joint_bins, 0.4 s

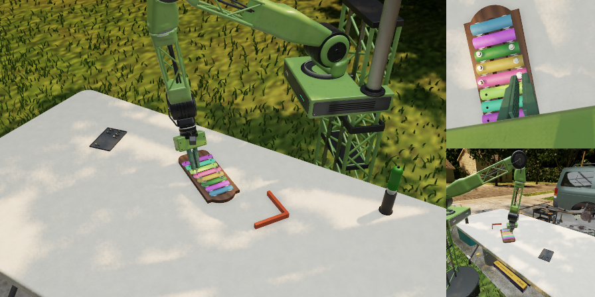R joints -12 60 131 -73 -27 -27, 598 225 42, -12 42 -90, 94 34 3, 8. Torso joints 791. Base. Camera 732 1566 1123, -14 -80 -59, -99 17 1

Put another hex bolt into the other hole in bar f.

128 129 128 129 128 126 0 128 128 128 128
